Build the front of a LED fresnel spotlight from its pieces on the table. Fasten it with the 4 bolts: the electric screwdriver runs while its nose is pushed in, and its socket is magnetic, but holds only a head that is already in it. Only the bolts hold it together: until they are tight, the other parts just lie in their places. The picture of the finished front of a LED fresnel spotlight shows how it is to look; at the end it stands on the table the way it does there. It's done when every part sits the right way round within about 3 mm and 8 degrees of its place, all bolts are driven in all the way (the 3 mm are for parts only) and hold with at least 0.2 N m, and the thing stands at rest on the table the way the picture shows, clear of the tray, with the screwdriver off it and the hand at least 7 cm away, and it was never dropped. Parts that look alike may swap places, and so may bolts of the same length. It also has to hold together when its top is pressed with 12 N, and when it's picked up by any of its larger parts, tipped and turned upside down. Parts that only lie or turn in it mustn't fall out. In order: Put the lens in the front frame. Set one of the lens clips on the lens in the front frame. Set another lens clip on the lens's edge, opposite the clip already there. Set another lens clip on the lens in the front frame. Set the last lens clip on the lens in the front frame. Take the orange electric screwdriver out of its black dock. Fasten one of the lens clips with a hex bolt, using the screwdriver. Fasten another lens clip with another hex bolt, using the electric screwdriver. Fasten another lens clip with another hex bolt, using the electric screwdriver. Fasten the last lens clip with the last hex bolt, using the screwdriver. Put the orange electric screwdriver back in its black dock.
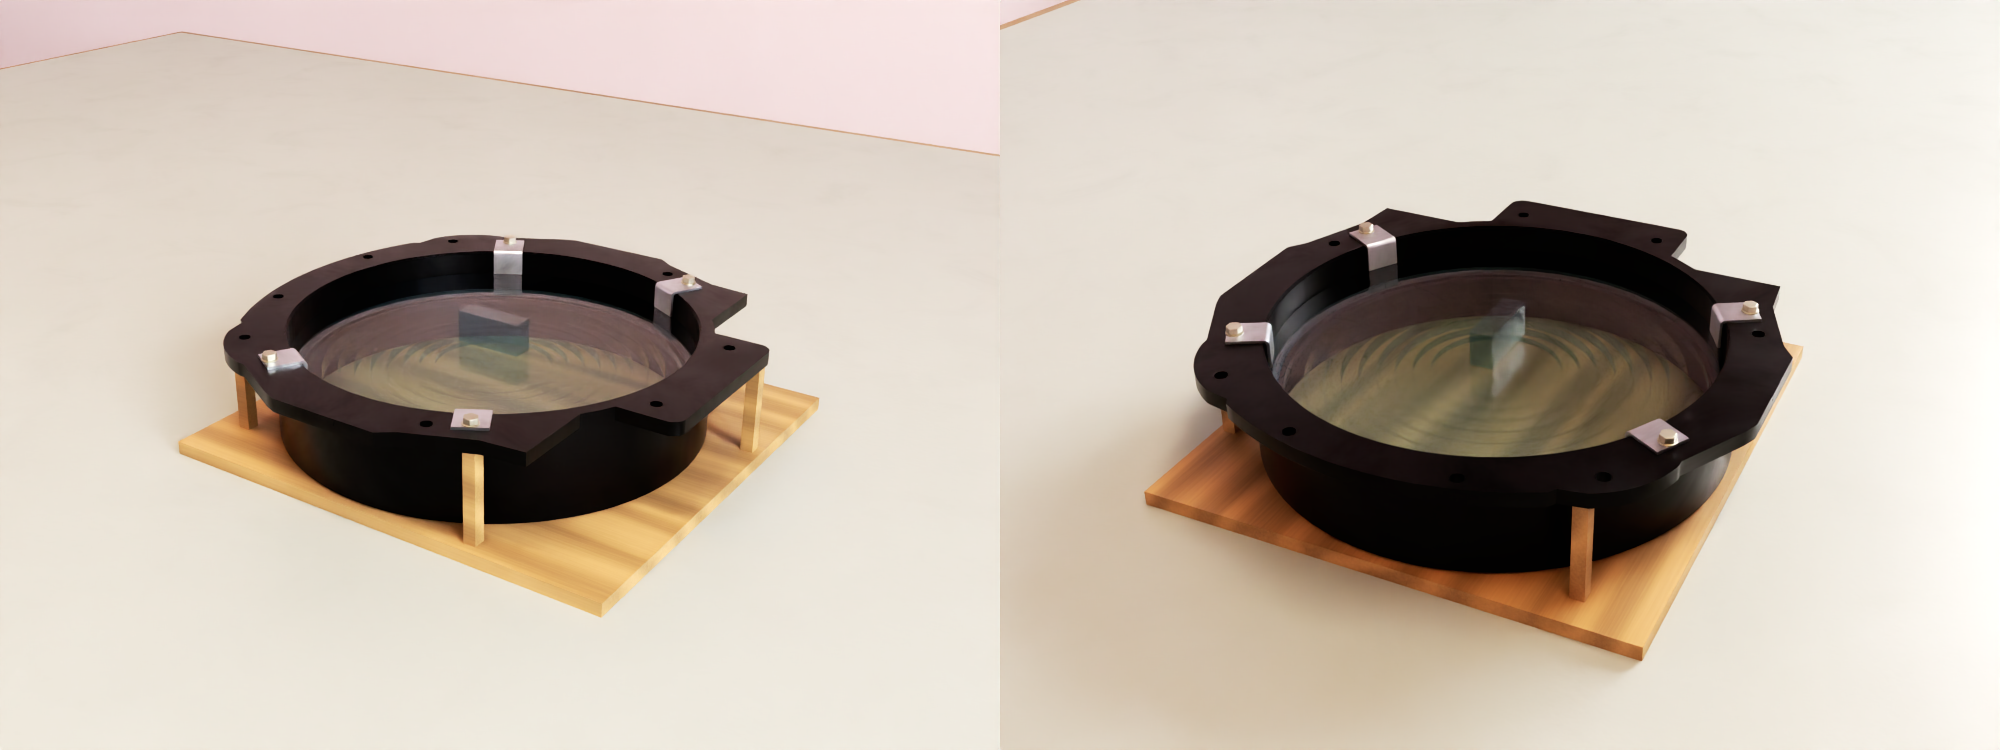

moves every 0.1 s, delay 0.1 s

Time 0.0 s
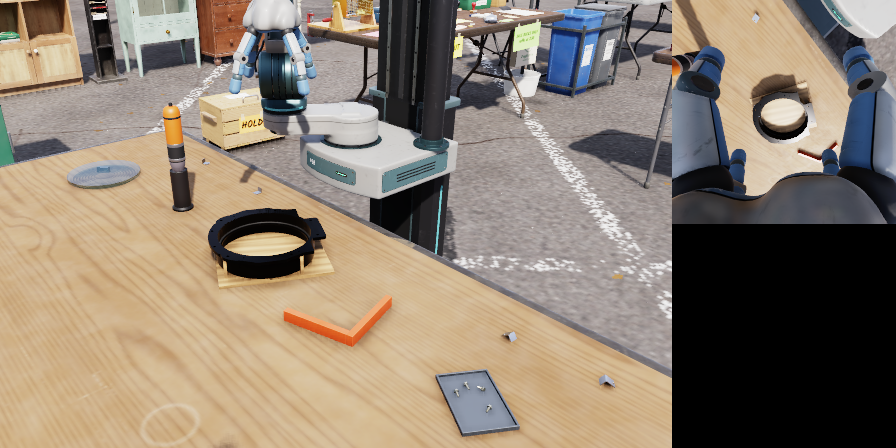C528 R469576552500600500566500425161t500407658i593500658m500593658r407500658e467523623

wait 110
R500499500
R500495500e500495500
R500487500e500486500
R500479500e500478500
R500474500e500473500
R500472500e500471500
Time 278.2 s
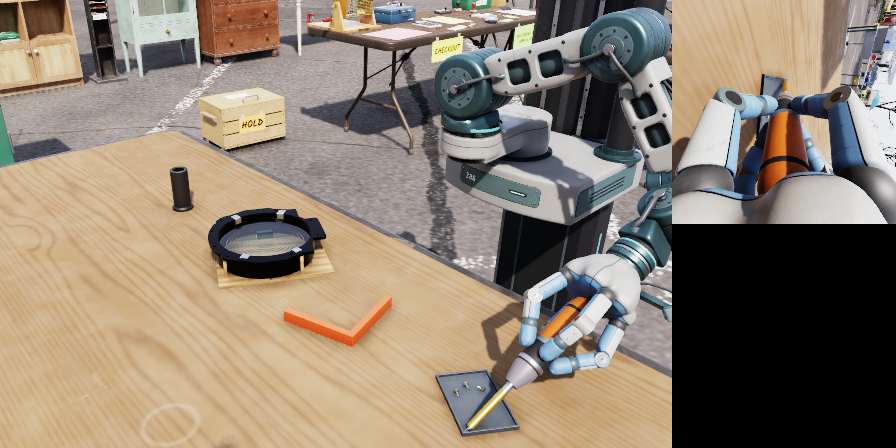C528 R570632409428554456430445546028t500476657i525500656m500523657r477500657e605545474

R502498502498501499500t499522488i462506473m494455466r543506468
R503499502491507495500t499522488i462506473m494455466r544506467
R503499501486511491500t499522488i462506473m494456466r544506466
R500500500490507494500t499522488i462506474m494456467r544506467
R498501499496502498500t499522488i462506473m494456466r544506467
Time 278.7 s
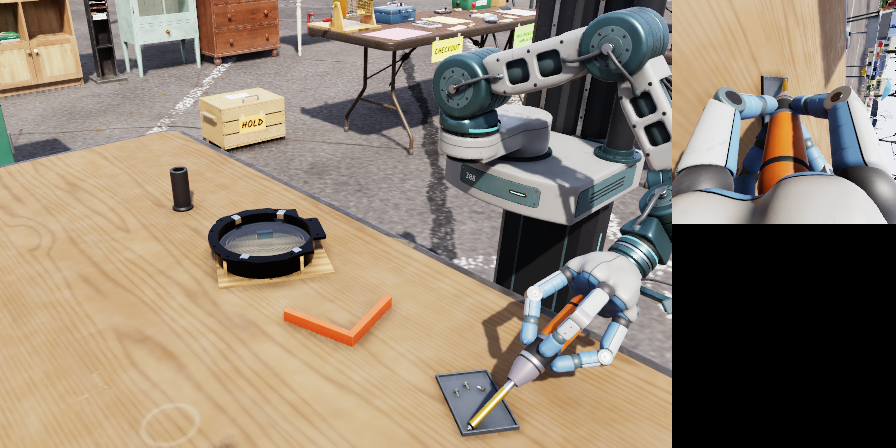C528 R570632410428555457431453555028t500476657i525500656m500523657r477500657e604545475

R499502499t499522488i462506473m494455466r544506467
R499501499t499522488i462506474m494456467r544506468
Rt499522488i462506473m494456467r544506466
R499499499t499522488i462506473m494456467r544506466
Rt499522488i462506474m494456467r544506467
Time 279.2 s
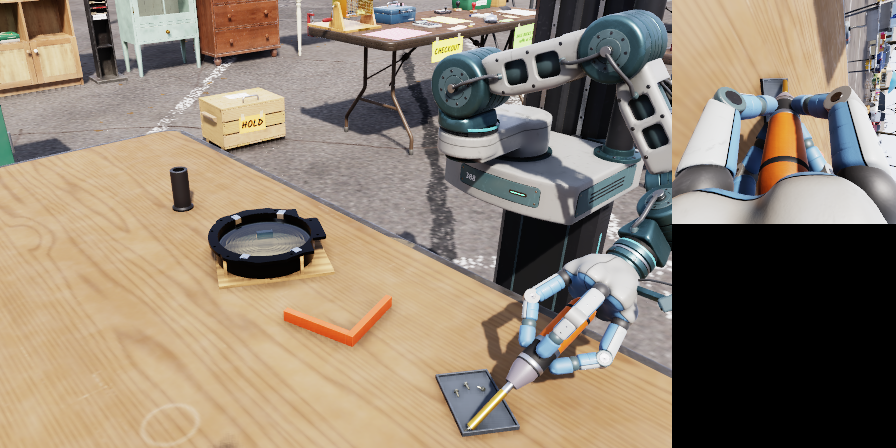C528 R570632410428554456432459561028t500476657i525500656m500523657r477500657e604546475

Rt499522488i462506473m494456467r544506467
Rt499522488i462506473m494456467r544506467
Rt499522488i462506474m494456467r544506467
Rt499522488i462506474m494456467r544506467
Rt499522488i462506473m494456467r544506466
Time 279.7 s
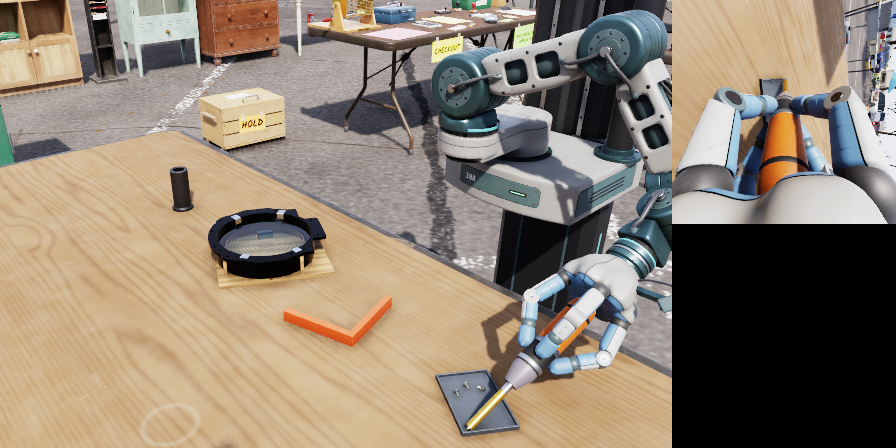C528 R570632409428554456432459561028t500476657i525500656m500523657r477500657e604546475

R500498500t499522488i462506473m494456467r544506466
R500497500t499522488i462506474m494456467r544506467
R501497501t499522488i462506474m494456467r544506467
R503498501t499522488i462506474m494456466r544506467
R503499502503498501500t499522488i462506474m494455466r544506467
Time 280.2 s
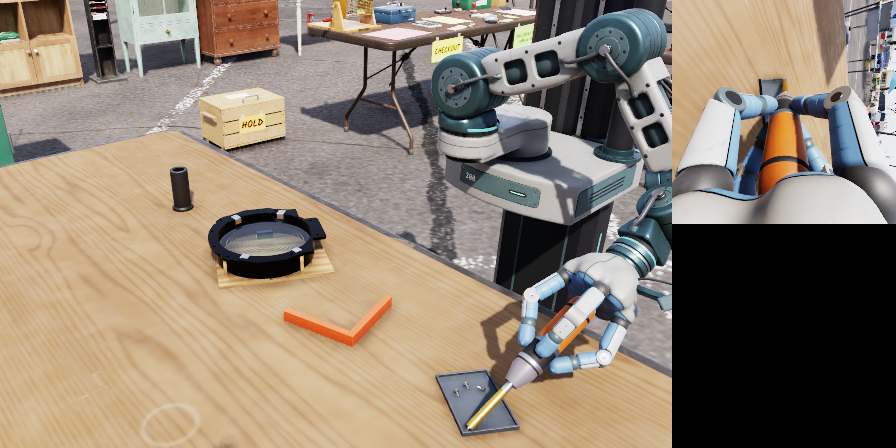C528 R570632409428554456432459561028t500476657i525500656m500523657r477500657e604545475

R502499501507495504500t499522488i462506474m494455466r544506467
R500500501506495504500t499522488i462506474m494456467r544506467
R499501500t499522488i462506474m494456467r544506467
R498502500501500500500t499522488i462506474m494456467r544506467
Rt499522488i462506474m494456467r544506467
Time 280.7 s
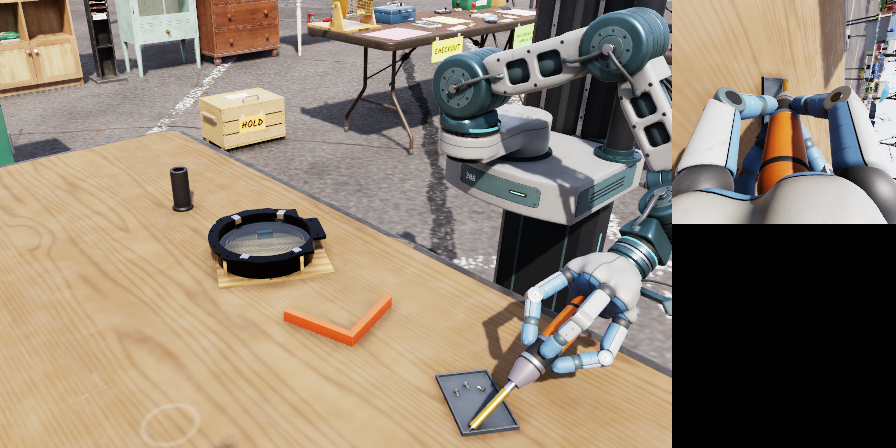C528 R570632410428554456431452553028t500476657i525500656m500523657r477500657e605545475

R498500499t499522488i462506474m494456467r545506466
R498499499t499522488i462506474m494456467r545506466
Rt499522488i462506474m494456467r544506467
Rt499522488i462506474m494456467r544506467
Rt499522488i462506474m494456467r544506467
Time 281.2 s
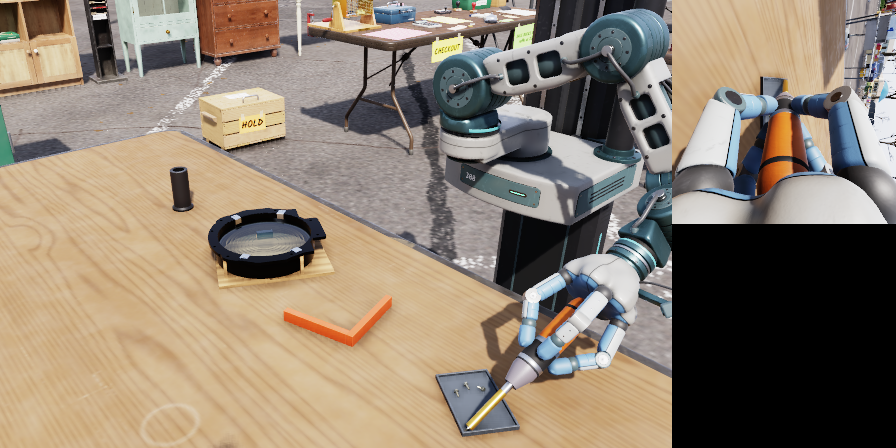C528 R570632409428554457431451554028t500476657i525500656m500523657r477500657e605546474

Rt499522488i462506474m494456467r544506467
Rt499522488i462506474m494456467r544506467
Rt499522488i462506474m494456467r544506467
Rt499522488i462506474m494456467r544506466
R499499500t499522488i462506474m494456467r544506466
R499498499t499522488i462506474m494456467r544506467
Rt499522488i462506474m494456467r544506467
R500498500t499522488i462506474m494456467r544506468
R501497501t499522488i462506474m494456467r544506467
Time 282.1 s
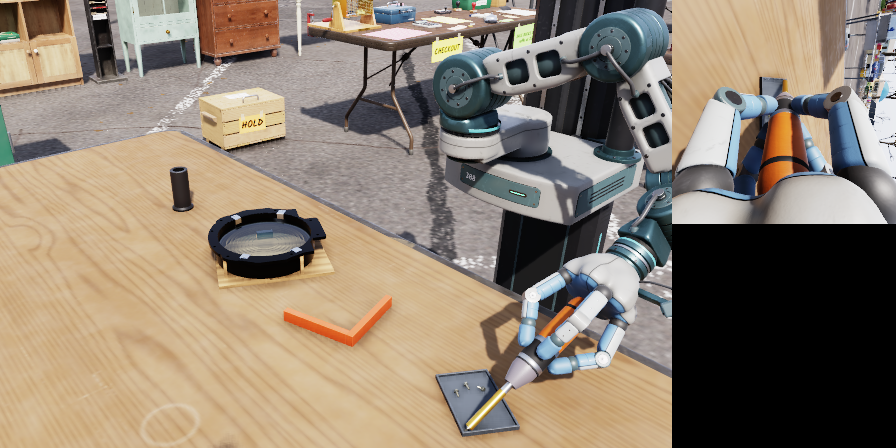C528 R569632409428554457431452554028t500476657i525500656m500523657r477500657e604545474

R502497502t499522488i462506474m494456466r544506467
R503496502t499522488i462506474m494455466r544506467
R503496502t499522488i462506474m494455466r544506467
R503494502t499522488i462506474m494456466r544506467
R503492502t499522488i462506474m494456467r544506467
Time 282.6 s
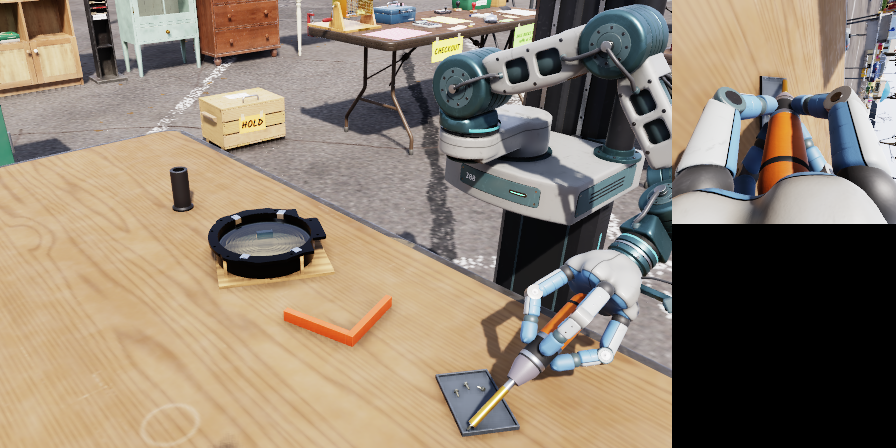C528 R570631410428555457431452554028t500476657i525500656m500523657r477500657e604544475

R500487503502500496500t499522488i462506474m494456466r544506467
R495482503504500492500t499522488i462506474m494455466r544506467
R488476504507500488500t499522488i462506474m494455466r544506468
R484473504510500484500t499522488i462506474m494456466r544506467
R481472505512501481500t499523488i462506474m494456467r544506467
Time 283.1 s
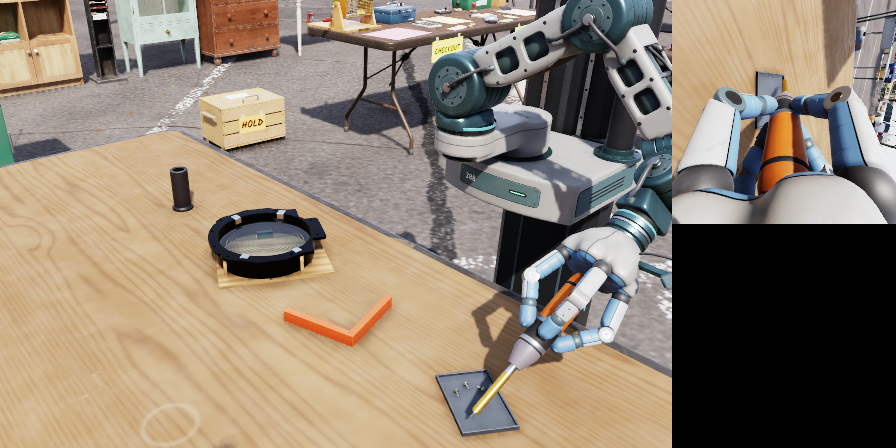C528 R569623411435565460425456550028t500476657i525500656m500523657r477500657e596534479

R480472504513501479500t499523487i462506474m494456466r544506467
R479474504512500479500t499522487i462506474m494456466r544506467
R477476503512500479500t499522487i462506474m494456466r544506467
R476479503512500480500t499522488i462506474m494455466r543506468
R475481501512500480500t499522488i462506474m494455466r543506468
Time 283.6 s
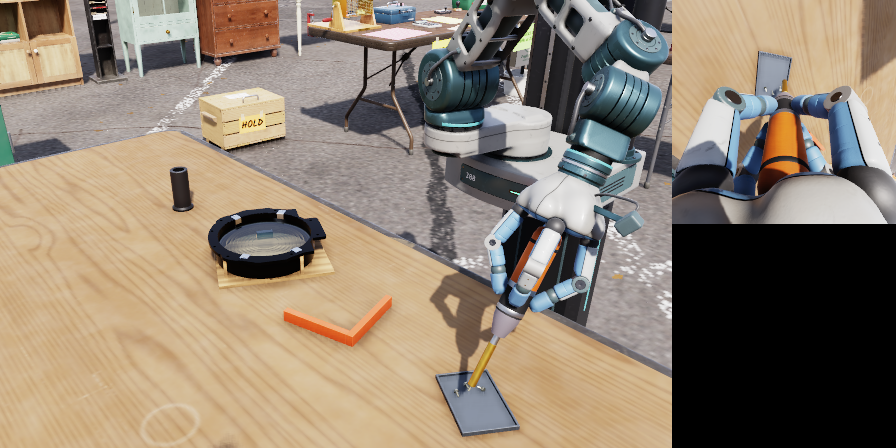C528 R559611414464591478413475543028t500476656i525500656m500523657r477500657e571518488

R475484500511500480500t499522488i462506474m494456466r544506467
R475487500511500481500t499522488i462506474m494456467r544506467
R480492501508500485500t499522488i462506474m494456466r544506467
R486496501505500490500t499522488i462506474m494456466r543506467
R493497501503500495500t499522488i462506474m494456466r544506467
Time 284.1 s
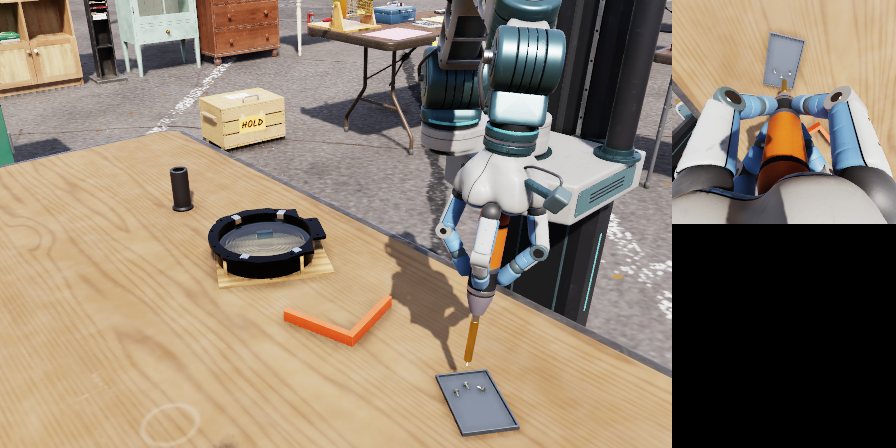C528 R548604415496600498408497540028t500476656i525500656m500523657r477500657e554519486

Rt499522488i462506474m494456467r544506467
Rt499522488i462506474m494456467r544506467
Rt499522488i462506474m494456466r544506467
Rt499522488i462506474m494456466r544506467
Rt499522488i462506474m494456466r544506467
Rt499522488i462506474m494456467r544506467
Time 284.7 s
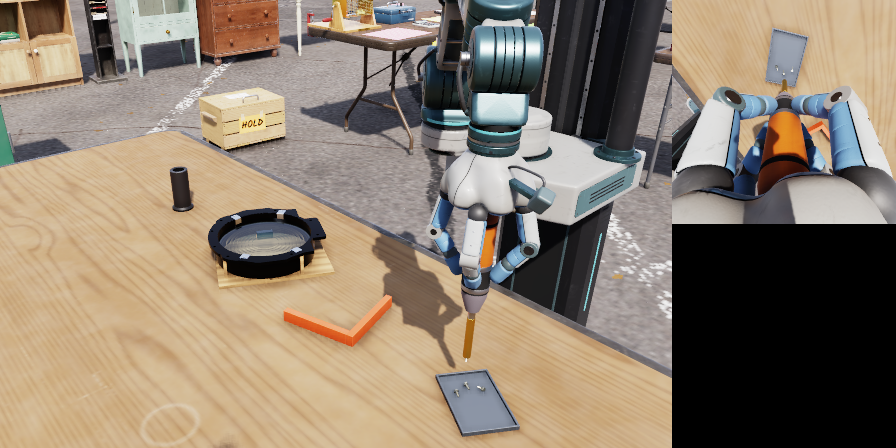C528 R546604415500600501408500540028t500476656i525500656m500523657r477500657e551520485

Rt499522488i462506474m494456467r544506467
Rt499522488i462506474m494456466r544506467
Rt499522488i462506474m494456466r544506467
Rt499522488i462506474m494456466r544506467
Rt499522488i462506474m494456467r544506467
Rt499522489i462506475m494456467r544506467
Rt499522488i462506474m494456466r544506466
Rt499522488i462506474m494456466r544506466
Rt499522488i462506474m494456466r544506467
Rt499522488i462506474m494456466r544506467
Rt499522488i462506474m494456466r544506467
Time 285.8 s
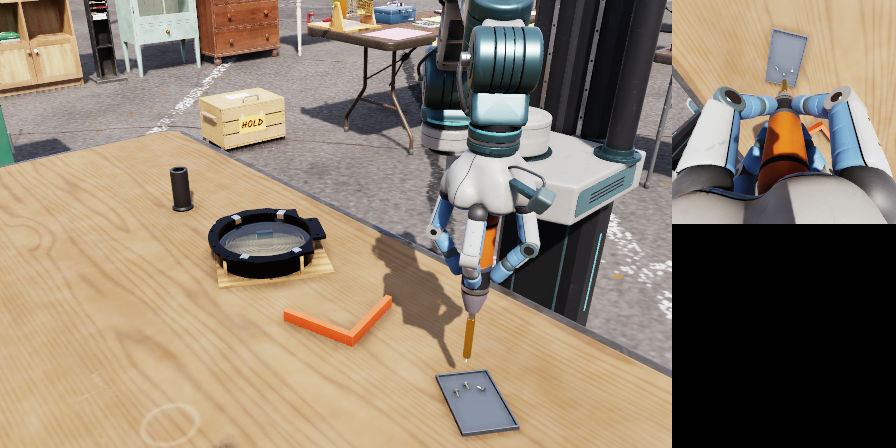C528 R546604415500600501408500540028t500476656i525500656m500523657r477500657e551520485

Rt499522488i462506474m494456466r544505466
Rt499522488i462506474m494456466r544505466
Rt499522488i462506474m494456466r544505467
Rt499522488i462506474m494456466r544505467
Rt499522488i462506474m494456466r544505466
Rt499522488i462506474m493456466r544505466
Rt499522488i462506474m493456466r544505466
Rt499522488i462506474m493456466r544505467
Rt499522488i462506474m493456466r544505467
Rt499522488i462506474m493456466r544505466
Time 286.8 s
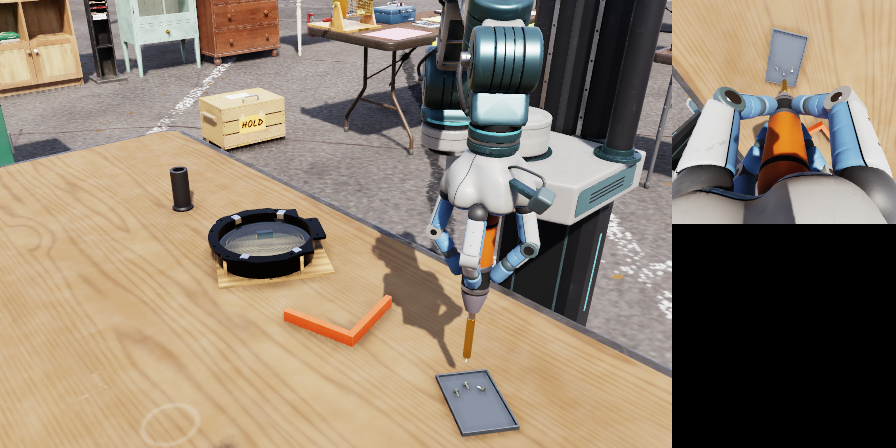C528 R546604415500600501408500540028t500476656i525500656m500523657r477500657e551520485

Rt499522488i462506474m493456466r544505466
Rt499522488i462506474m493456466r544505466
Rt499522488i462506474m493456466r544505467
Rt499522488i462506474m493456466r544505467
Rt499522488i462506474m493456466r544505466
Rt499522488i462506474m493456466r544505466
Rt499522488i462506474m493456466r544505466
Rt499522489i462506475m493456467r544505467
Rt499522489i462506475m493456467r544505467
Rt499522488i462506474m493456466r544505466
Rt498523488i462506474m493455466r544505466
Rt499523488i462506474m493455466r544505466
Rt498523488i462506474m493456466r544505466
Rt498522488i462506474m493456467r544505466
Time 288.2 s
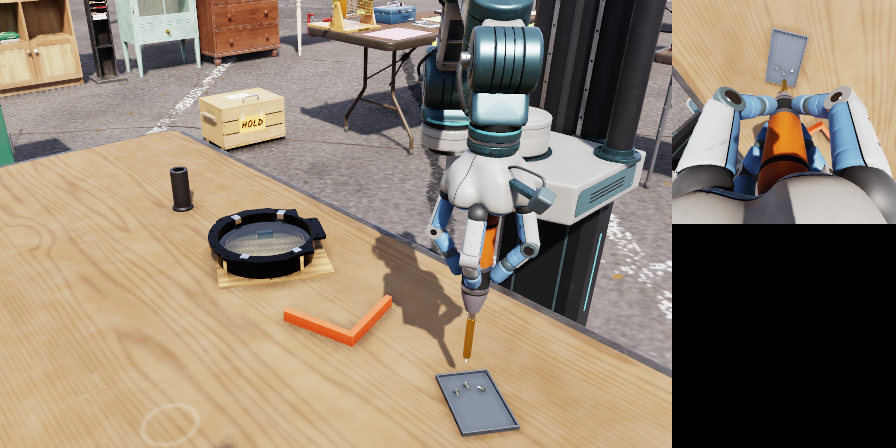C528 R546604415500600501408500540028t500476656i525500656m500523657r477500657e551520485

Rt498522488i462506474m493456466r544505466
Rt498523488i462506474m493456466r544505466
R498498503500497500500t498523488i462506474m493455466r544505466
R490497510500488500500t498523488i462506474m493456466r544505466e493500510
R482496519500478500500t498523488i462506474m493456466r544505466
R475495526500471500500t498523488i462506474m493456466r544505466
R473495529500467500500t498523488i462506474m493456466r544505466
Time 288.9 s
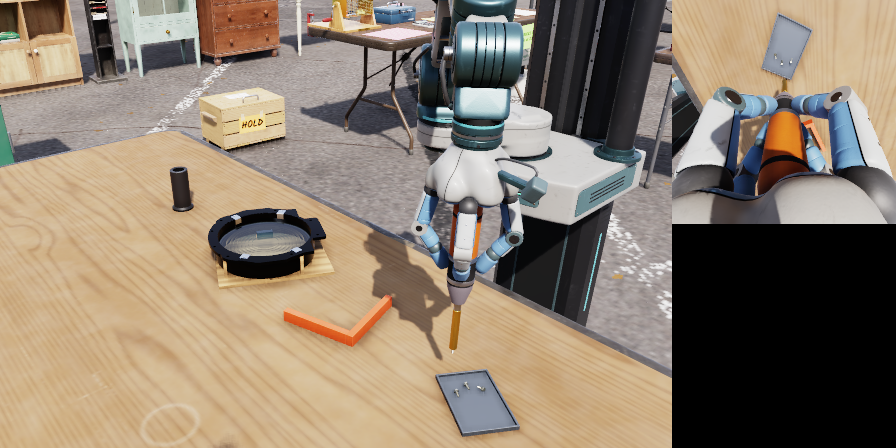C528 R540603421500600500402500518028t500476656i525500656m500523657r477500657e549520489

R473495530500466499500t498523488i462506474m493456466r544505466
R472495531500466499500t498523488i462506474m493456466r544505466
R472496530500466500500t498523488i462506474m493455466r544505466
R473497529500466500500t498523488i462506474m493455466r544505466
R474496529501466500500t498523488i463506474m493456466r544505466
